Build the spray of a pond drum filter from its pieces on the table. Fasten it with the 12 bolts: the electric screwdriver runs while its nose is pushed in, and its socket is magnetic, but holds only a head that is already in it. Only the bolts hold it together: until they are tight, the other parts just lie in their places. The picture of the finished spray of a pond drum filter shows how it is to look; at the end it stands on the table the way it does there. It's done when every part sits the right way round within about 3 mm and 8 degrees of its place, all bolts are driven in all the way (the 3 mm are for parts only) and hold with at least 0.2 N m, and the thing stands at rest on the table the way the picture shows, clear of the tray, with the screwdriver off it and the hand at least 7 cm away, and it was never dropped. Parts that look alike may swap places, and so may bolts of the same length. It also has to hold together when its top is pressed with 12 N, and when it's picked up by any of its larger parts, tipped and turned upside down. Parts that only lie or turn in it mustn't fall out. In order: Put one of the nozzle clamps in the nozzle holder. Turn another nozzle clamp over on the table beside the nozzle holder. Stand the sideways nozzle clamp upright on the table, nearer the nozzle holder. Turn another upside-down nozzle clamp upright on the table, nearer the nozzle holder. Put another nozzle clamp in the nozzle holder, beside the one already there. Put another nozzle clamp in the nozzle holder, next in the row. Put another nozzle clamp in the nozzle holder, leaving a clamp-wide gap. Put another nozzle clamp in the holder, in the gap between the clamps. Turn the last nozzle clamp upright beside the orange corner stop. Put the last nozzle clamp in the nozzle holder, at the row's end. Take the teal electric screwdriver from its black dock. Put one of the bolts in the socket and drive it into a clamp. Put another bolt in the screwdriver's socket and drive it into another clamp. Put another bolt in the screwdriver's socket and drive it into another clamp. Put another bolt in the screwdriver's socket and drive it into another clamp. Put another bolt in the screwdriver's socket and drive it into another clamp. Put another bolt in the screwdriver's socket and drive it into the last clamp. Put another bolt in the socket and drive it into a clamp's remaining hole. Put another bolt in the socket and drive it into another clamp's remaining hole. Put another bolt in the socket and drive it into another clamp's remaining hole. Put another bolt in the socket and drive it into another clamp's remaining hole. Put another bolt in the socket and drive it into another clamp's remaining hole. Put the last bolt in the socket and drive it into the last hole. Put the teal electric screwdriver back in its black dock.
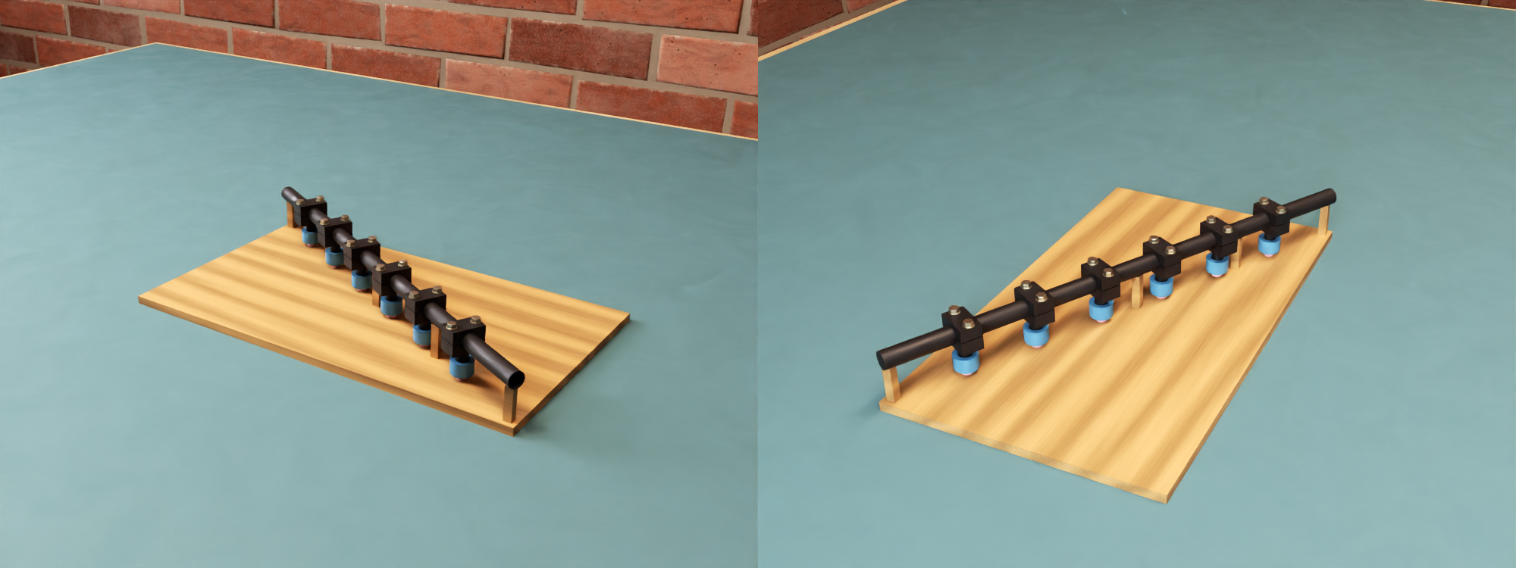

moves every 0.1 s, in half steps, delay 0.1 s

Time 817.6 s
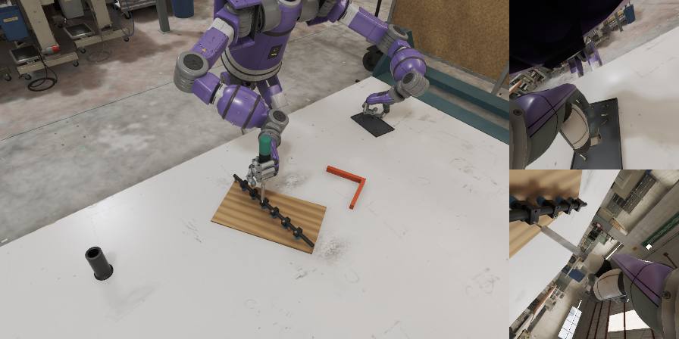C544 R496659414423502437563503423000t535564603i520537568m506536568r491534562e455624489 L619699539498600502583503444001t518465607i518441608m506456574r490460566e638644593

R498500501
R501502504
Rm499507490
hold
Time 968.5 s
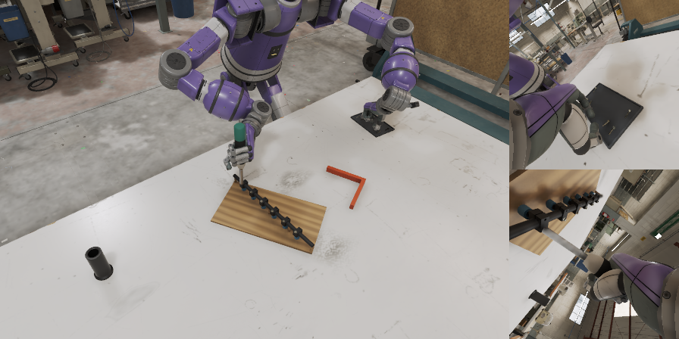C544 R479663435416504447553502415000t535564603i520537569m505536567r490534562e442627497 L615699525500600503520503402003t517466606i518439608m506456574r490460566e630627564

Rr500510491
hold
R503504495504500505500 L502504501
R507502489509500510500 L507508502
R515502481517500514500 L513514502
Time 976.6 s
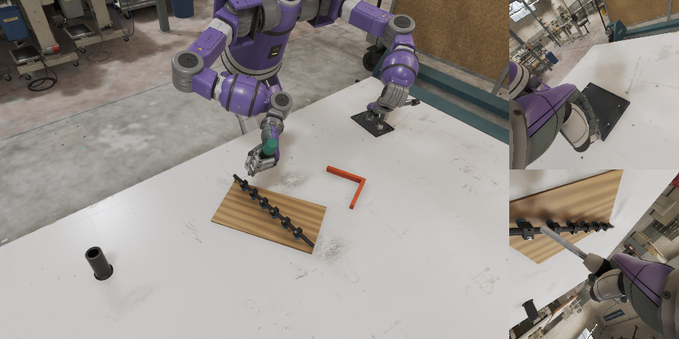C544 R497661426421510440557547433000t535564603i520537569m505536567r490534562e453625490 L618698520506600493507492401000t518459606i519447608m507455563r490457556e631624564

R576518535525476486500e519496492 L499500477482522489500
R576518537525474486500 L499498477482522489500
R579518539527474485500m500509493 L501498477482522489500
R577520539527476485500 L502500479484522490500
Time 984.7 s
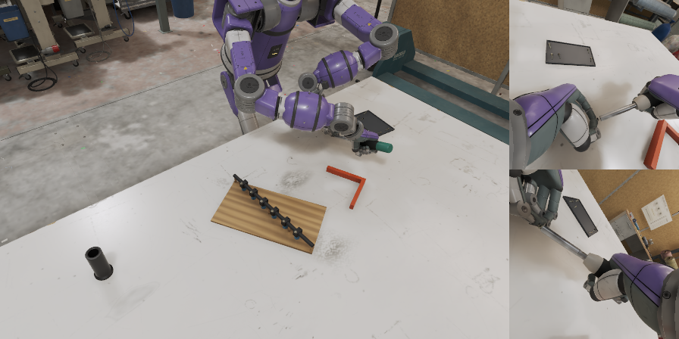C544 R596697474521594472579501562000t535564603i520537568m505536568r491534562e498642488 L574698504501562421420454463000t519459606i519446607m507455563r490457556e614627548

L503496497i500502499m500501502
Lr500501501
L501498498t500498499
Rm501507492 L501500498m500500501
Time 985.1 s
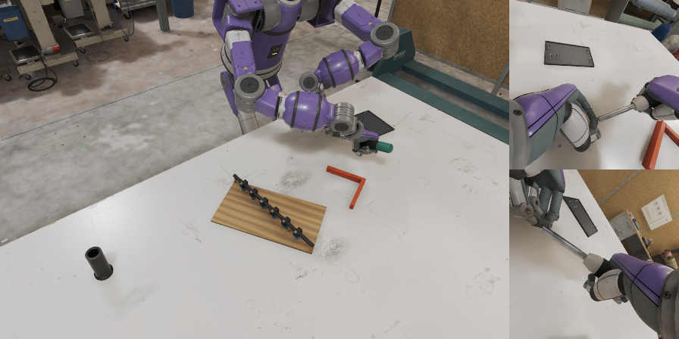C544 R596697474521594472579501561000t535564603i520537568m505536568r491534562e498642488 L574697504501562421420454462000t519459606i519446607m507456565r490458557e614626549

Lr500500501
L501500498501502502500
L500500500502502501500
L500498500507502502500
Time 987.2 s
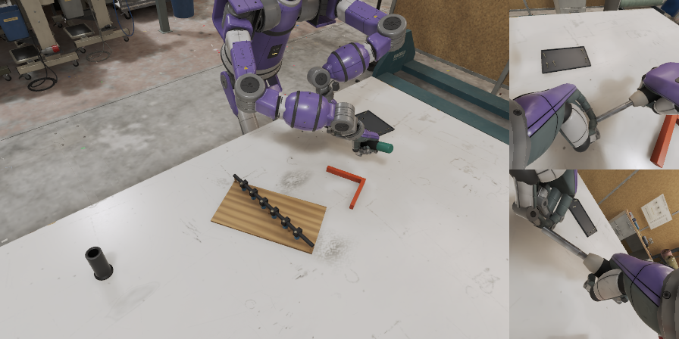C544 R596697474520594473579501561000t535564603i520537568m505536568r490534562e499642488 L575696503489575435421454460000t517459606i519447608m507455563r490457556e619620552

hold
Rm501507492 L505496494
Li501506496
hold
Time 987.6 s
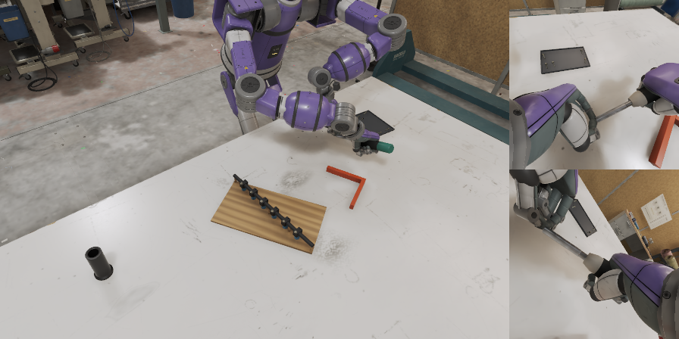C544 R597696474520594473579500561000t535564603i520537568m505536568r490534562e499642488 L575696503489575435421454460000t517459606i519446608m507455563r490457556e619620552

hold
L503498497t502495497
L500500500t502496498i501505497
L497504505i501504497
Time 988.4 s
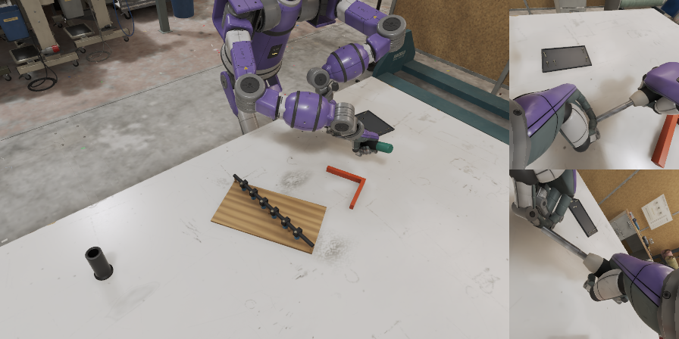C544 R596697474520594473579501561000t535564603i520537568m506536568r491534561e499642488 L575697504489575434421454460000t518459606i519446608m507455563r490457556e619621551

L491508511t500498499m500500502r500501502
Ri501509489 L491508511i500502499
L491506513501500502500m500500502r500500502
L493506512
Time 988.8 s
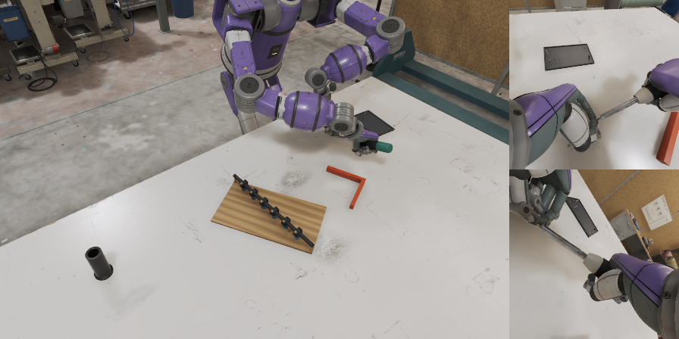C544 R596697474521594472579501561000t535564603i520537568m505536568r491534562e498642488 L573698506489575434421454461000t519459606i519446607m507456566r490458558e618622551

L496504507t499499500
Rr499509491 Li500501500
Lm500500501
L500500500
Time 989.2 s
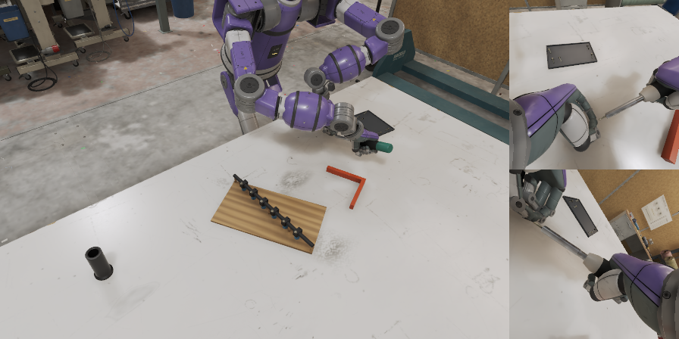C544 R596697474521594472579501561000t535564603i520537568m505536568r491534562e498642488 L572699508488575435421453460000t518458606i519448607m507456567r490458560e618623551

Lt500499499
Rm500507491
hold
Rr499509491
Ri501509489
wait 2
Rm501508492 Lr500501501
hold
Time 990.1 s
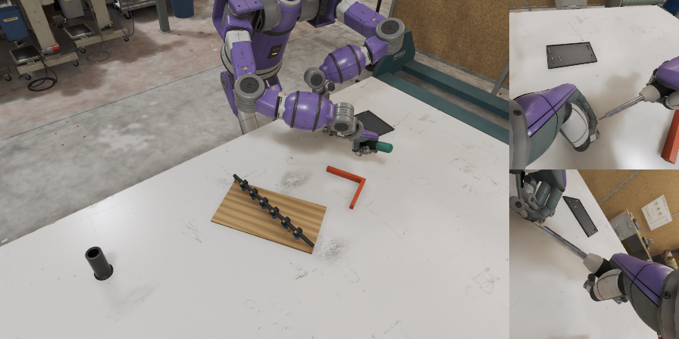C544 R596697474521594472579501562000t535564603i520537568m505536568r491534562e498642488 L572699508488575435421453460000t518459606i519448607m507456568r490458560e618623551

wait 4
Rm499507492
hold
hold
hold
Rr499509492
hold
hold
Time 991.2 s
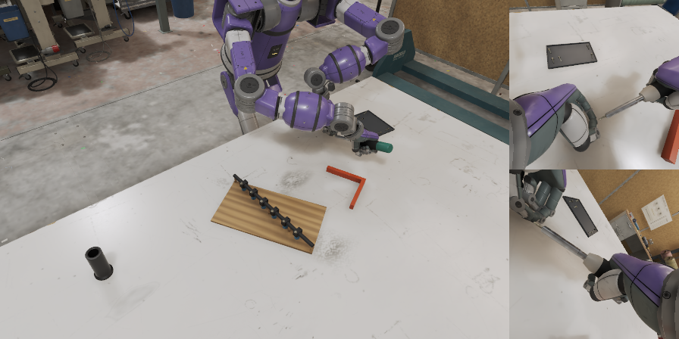C544 R596697474521594472579501562000t535564603i520537568m505536568r491534562e498642488 L572699508488575435421453460000t518459606i519448607m507456568r490459561e618623551

hold
hold
hold
hold
hold
Rm501507492
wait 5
Rm500507492r499509491
hold
R499498498 L501498502
R503496495m499507492 L500494506t500502500i500498500m499500502r500500502
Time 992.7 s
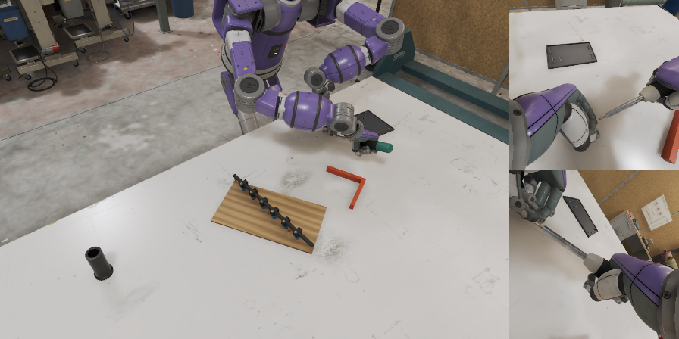C544 R596697474521594472579501562000t535564603i520537568m506536568r490534562e498642488 L572699508488575435421453461000t518459606i519448607m507456568r490459561e618623551

R502490487498502501500 L502490512500498500500t500505501i499495501m499502504r500501504
R495484478494506502500 L506488519502492501500t500507501i499493501m500501504r500501505
R478478469490512501500 L511488522506486505500m500501504
R457474463484518501500 L515490521509478508500m500500502
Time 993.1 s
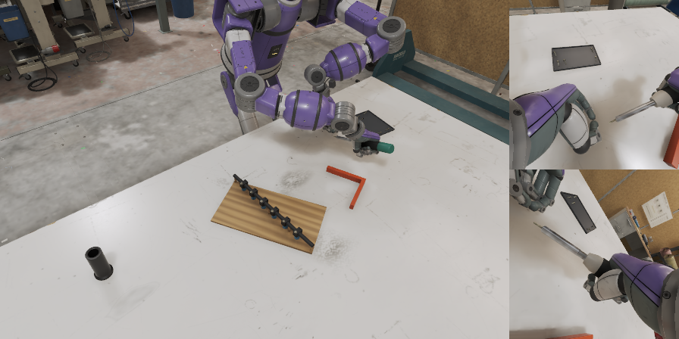C544 R596695471519593469581503559000t535564603i520537568m505536568r490534562e498641488 L573697511490575435423453457000t518464606i518442608m506457572r490460565e619622552

R438470456478522503500 L517494522511472509500m500499502
R428470457476526503500 L519500521514468510500
R426470456476528503500 L522502518514466510500
R426470456474526504500m500507492 L524500516514466510500
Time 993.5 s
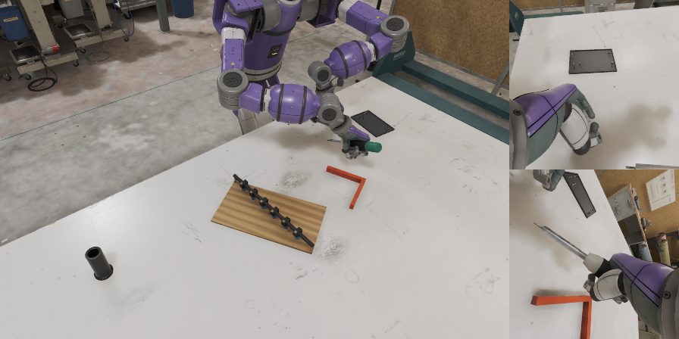C544 R582689461511587452589513543000t535564603i520537568m505536568r490534562e486636485 L577696515497580440437452438002t518466607i518440608m506457574r490460566e623622555

R423468453474528504500 L524500518514466510500
R425468454474528504500e444482502 L522502518514466510500
R425468454474528504500 L522502518514466510500
R425470454474526504500m501507492 L524502518514468510500
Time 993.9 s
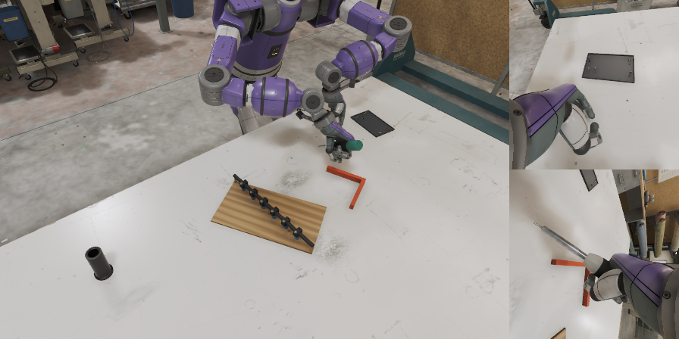C544 R565682450498576435595521521000t535564603i520537568m505536568r490534562e473633485 L583697519505586449459455420002t518466607i518440608m506456574r490460566e626624559

R425470454474528504500 L524500518514466510500
R426472458475528506500 L524502518514466510500
R426472464475528506500 L524502518512468511500
R422470470474528504500 L525502520512466511500
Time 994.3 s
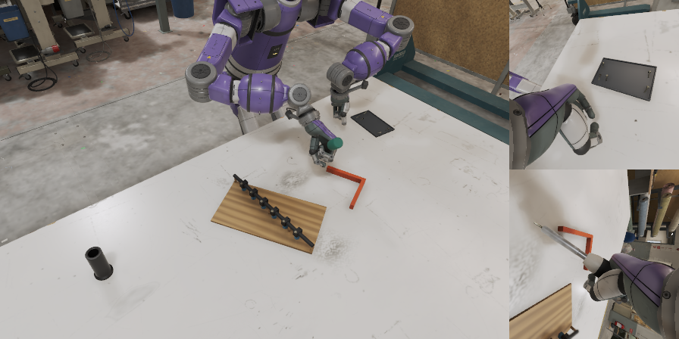C544 R549675441481561423597526497000t535564603i520537568m506536568r490534562e463632488 L588697523510591460484462409002t518466607i518440608m506456574r490460566e629625563

R421470482476526503500 L524500518514466510500
R420472491474528504500e459490515 L524500518514466510500
R418470498474528504500m499507492 L526502517514466510500
R418470500474528504500 L524504518514466510500
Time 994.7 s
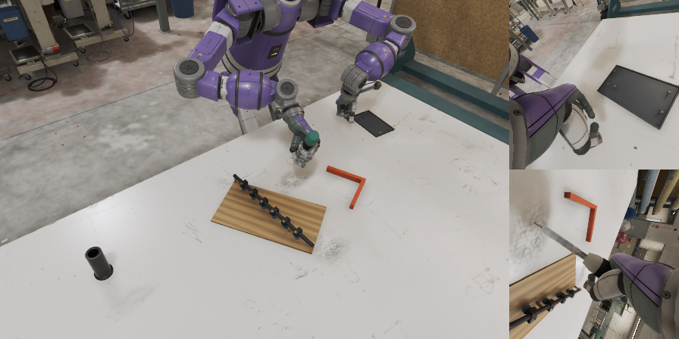C544 R531669437464545418593525473000t535564603i520537568m506536568r490534561e454630491 L593697528511595471510470405002t518466607i518440608m506456574r490460566e633627569

R416472501474528504500 L524502518514468510500e513500523
R416474499474528504500 L526502517514466510500
R416474501474528504500 L526500517514466510500
R418474500475528506500 L526502517512466511500
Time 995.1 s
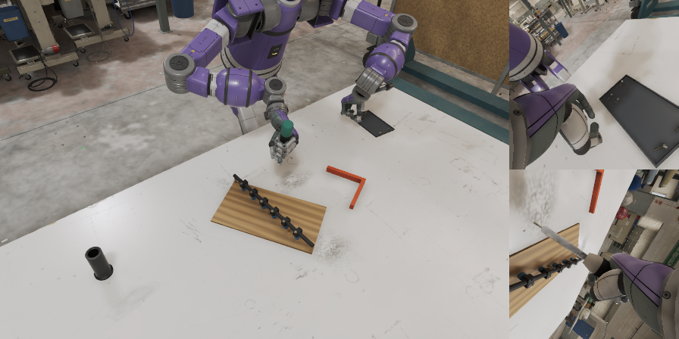C544 R513662437447529420585519451000t535564603i520537568m505536568r490534561e446629495 L599698532509598484536482408002t518466607i518440608m506456574r490460566e636627574

R420474499476528505500 L524502518512468511500
R420472497476528503500 L525502520514468510500
R420474497476528503500 L527502519514466510500
R430482498478524503500r500510492 L524502516511470509500
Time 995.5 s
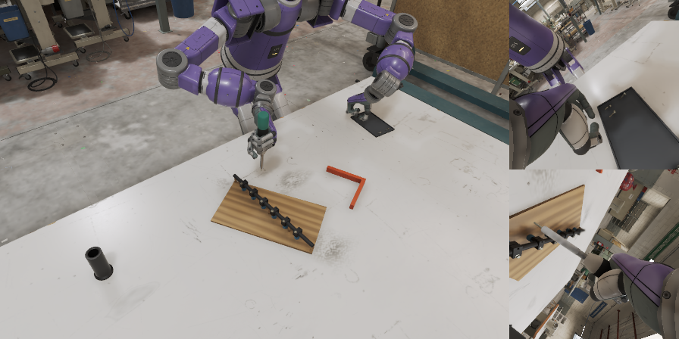C544 R495655437432512428573510432000t535564603i520537568m505536568r490534561e440627499 L604698536504600495558494419002t518466607i518440608m506456574r490460566e639629580

R443494499482520503500m500508492 L521502514511474507500
R464504498490514501500 L514502510508482506500
R481512500496508499500 L508502506504490505500e504496507
R494512500e503498497 L502500501501496502500
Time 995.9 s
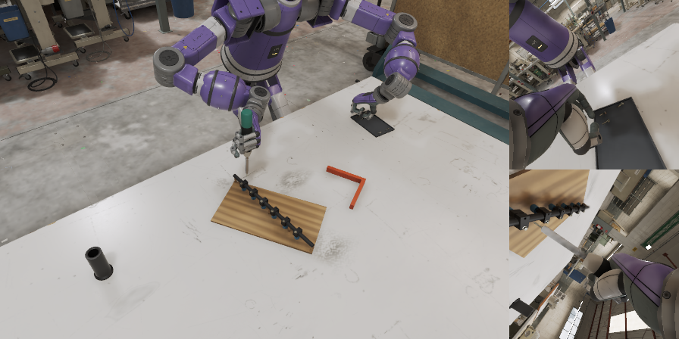C544 R484654437423504436564503423000t535564603i520537568m505536568r491534562e437627501 L607699539498600502571502429002t518466607i518440608m506456574r490460566e640630584

R498510501i501509488
Rm501507492r499509492
hold
hold
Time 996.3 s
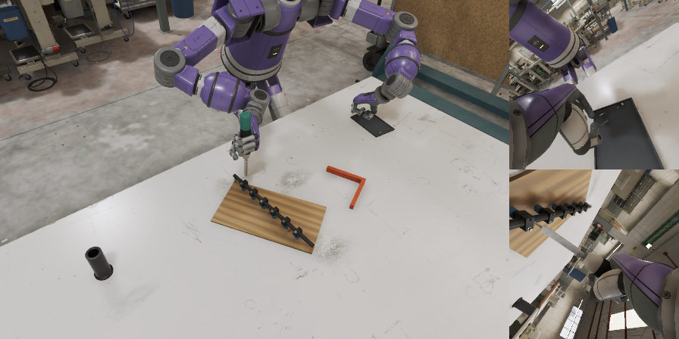C544 R483656437423503437563503423000t535564603i520537568m506536568r491534562e437627501 L608699539498600502572503430002t518466607i518440608m506456574r490460566e640629584

hold
hold
Rm500507492
hold
hold
Rm499508492
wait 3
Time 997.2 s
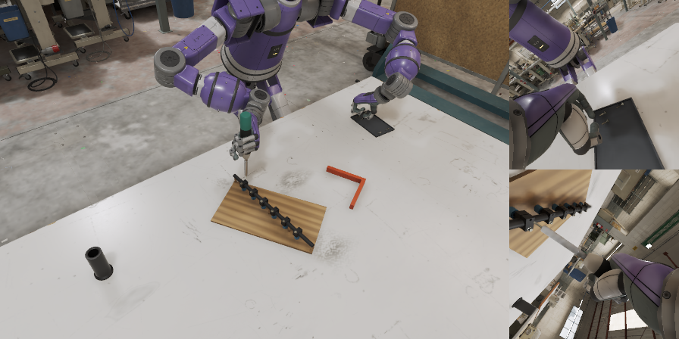C544 R483656437423503437563503423000t535564603i520537568m505536568r491534562e437627501 L607699539498600502571503430002t518466607i518440608m506456574r490460566e640629584

Ri501509489
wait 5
Rr499509492
hold
Rm500508492
R500502500
R499506496
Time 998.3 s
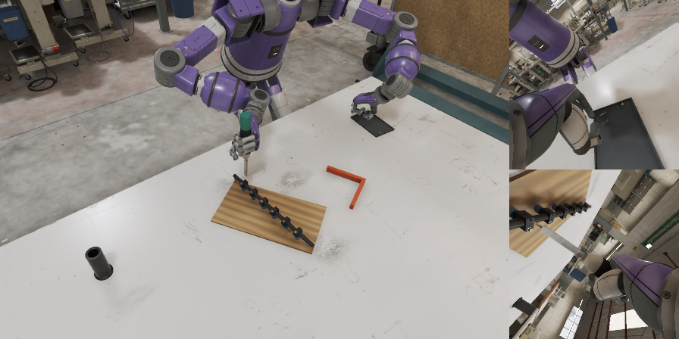C544 R483656437423503437563503423000t535564603i520537568m505536568r491534562e437627501 L607699539498600502571503430002t518466607i518440608m506456574r490460566e640629584

R499508496
R499506498
R500506500m501508492
R500506500
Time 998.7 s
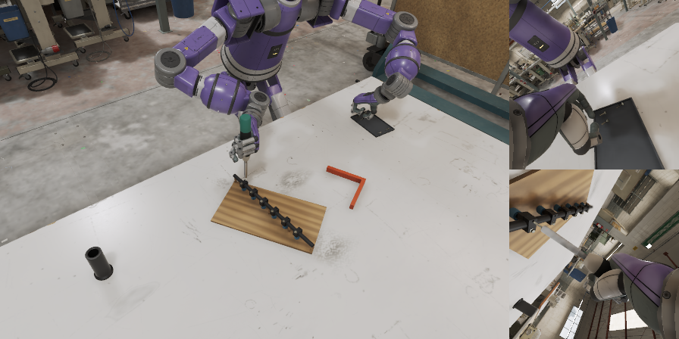C544 R483658437423503437563503423000t535564603i520537568m505536568r491534562e437628501 L607699539498600502571503430002t518466607i518440608m506456574r490460566e640629584

R500504500
R500502500
hold
hold
Rm500508492
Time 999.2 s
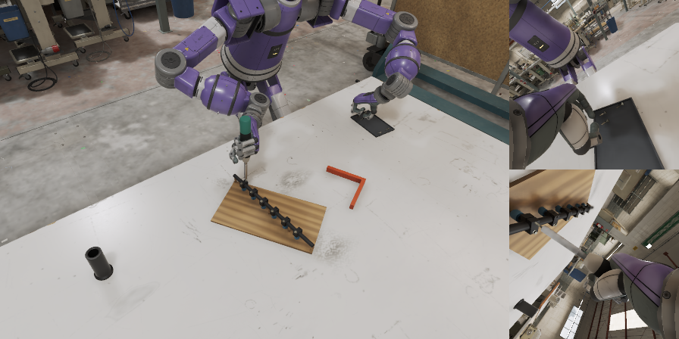C544 R483659436423503437563503423000t535564603i520537568m506536568r491534562e438628501 L607699539498600502571503430002t518466607i518440608m506456574r490460566e640629584

hold
R500500500m499508492r499509491
R500504500
R500506500
R500506500
R500504500
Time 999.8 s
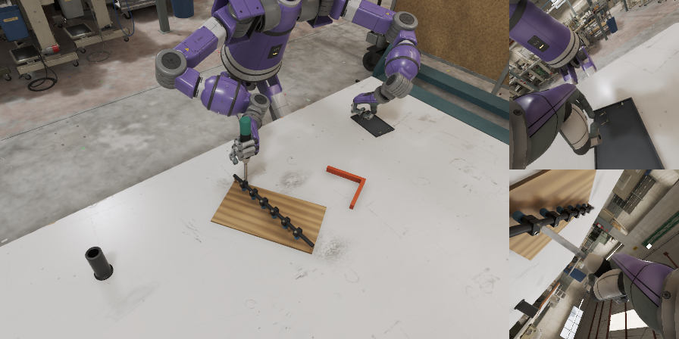C544 R483660436423503437563503423000t535564603i520537568m505536568r490534561e438628501 L607699539498600502571503430002t518466607i518440608m506456574r490460566e640629584

R500504500
R499504498r499509492
R498506499
R498506499
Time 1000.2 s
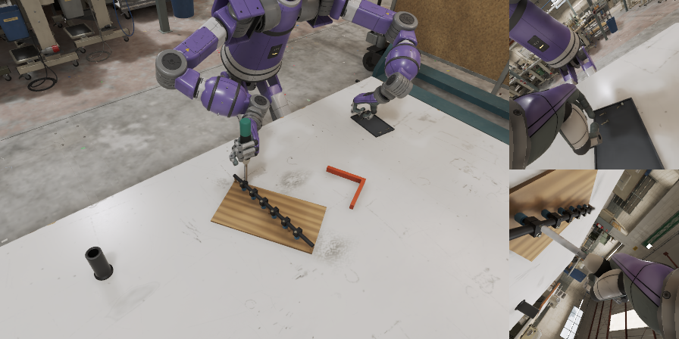C544 R483661436423504437564503423000t535564603i520537568m505536568r490534561e438629501 L608699539498600502571503430002t518466607i518440608m506456574r490460566e640629584

R498510499
R498510499
R499510498
R499510498
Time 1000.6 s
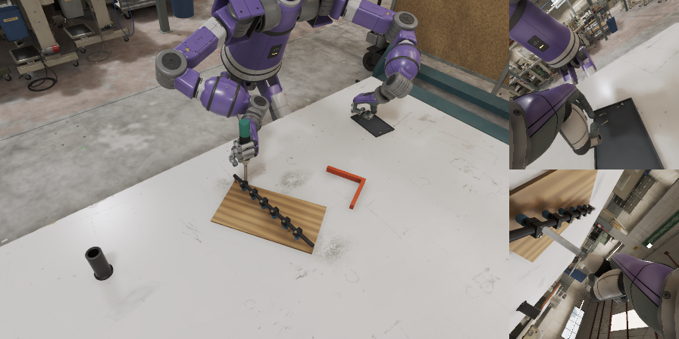C544 R483661436423505437564503423000t535564603i520537568m505536568r490534561e438629501 L608699539498600502571503430002t518466607i518440608m506456574r490460566e640629584

Rm501508492
hold
hold
R498508501
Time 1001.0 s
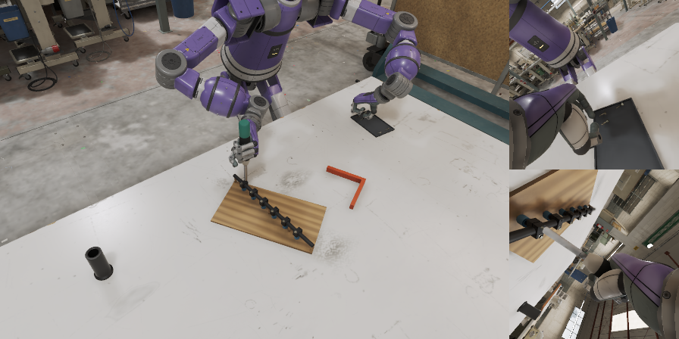C544 R483662436423505437564503423000t535564603i520537568m506536568r490534561e438629501 L607699539498600502571503430002t518466607i518440608m506456574r490460566e640629584

hold
Rr500509492
R500508500
hold
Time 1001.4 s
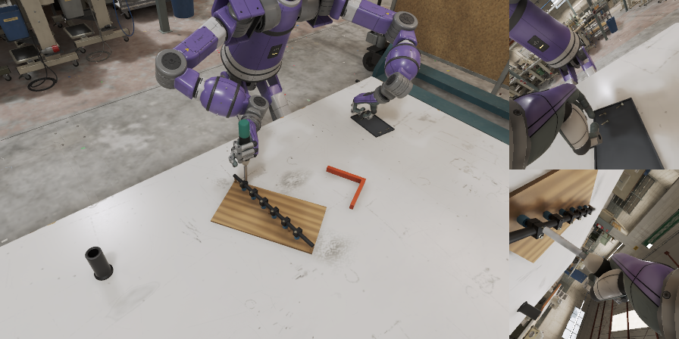C544 R483662436423505436564503423000t535564603i520537568m506536568r491534561e438629501 L608699539498600502571503430002t518466607i518440608m506456574r490460566e640629584

Ri502509489
Rm500508492
hold
hold
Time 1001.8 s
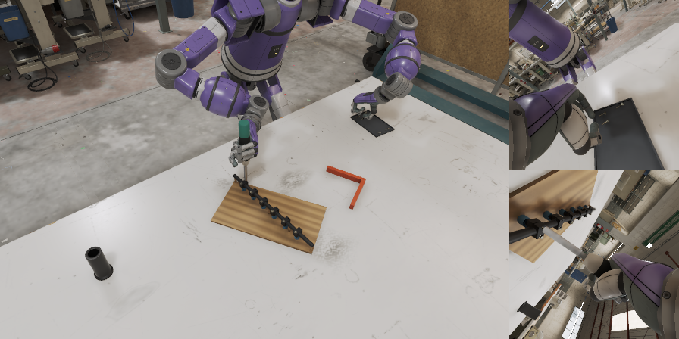C544 R483662436423505436564503423000t535564603i520537568m506536568r491534561e438629501 L607699539498600502571503430002t518466607i518440608m506456574r490460566e640629584

R500508500
Ri501509489
hold
R499508498m499508492
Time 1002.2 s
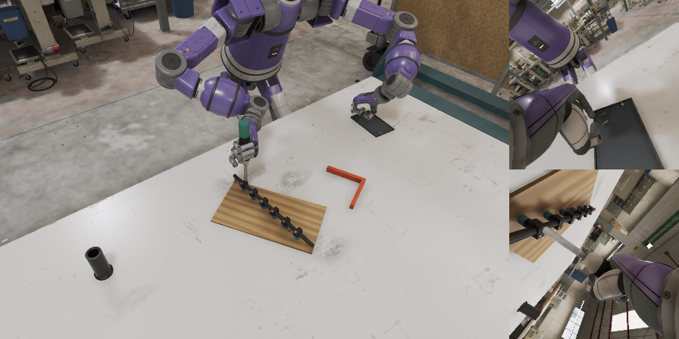C544 R483662436423505436564503423000t535564603i520537568m506536568r491534561e438629501 L608699539498600502571503430002t518466607i518440608m506456574r490460566e640629584

hold
hold
R500508500
hold
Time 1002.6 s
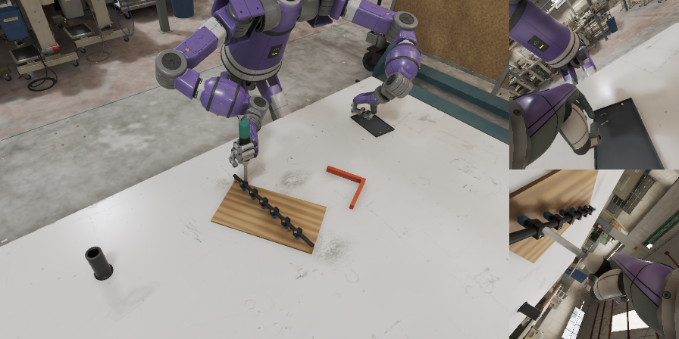C544 R483662436423505436564503423000t535564603i520537568m505536568r491534561e438629501 L608699539498600502571503430002t518466607i518440608m506456574r490460566e640629584

hold
Rm500508492
hold
Rm501508492
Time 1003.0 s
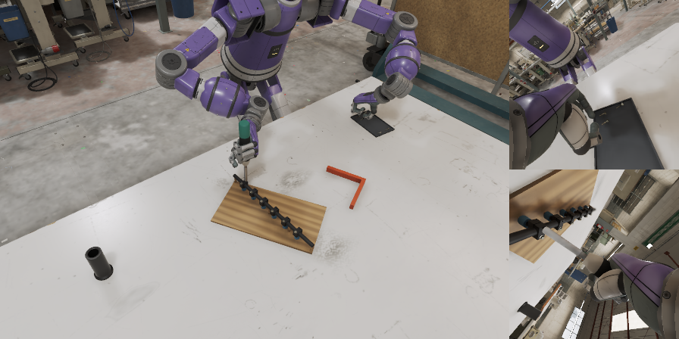C544 R483662436423505436564503423000t535564603i520537568m505536568r491534561e438629501 L608699539498600502571503430002t518466607i518440608m506456574r490460566e640629584

R500508500
hold
Rr499509492
hold
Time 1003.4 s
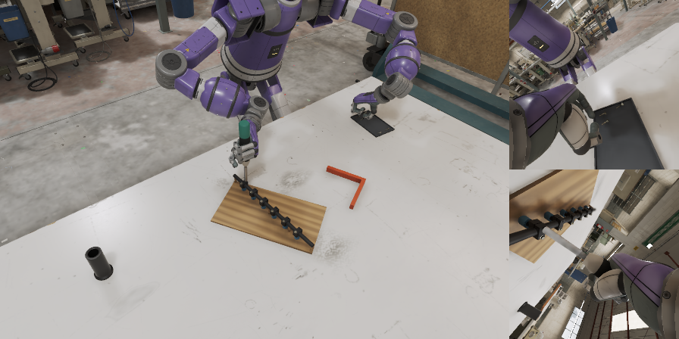C544 R483662436423505436564503423000t535564603i520537568m506536568r491534561e438629501 L607699539498600502571503430002t518466607i518440608m506456574r490460566e640629584

R500508500
hold
hold
hold
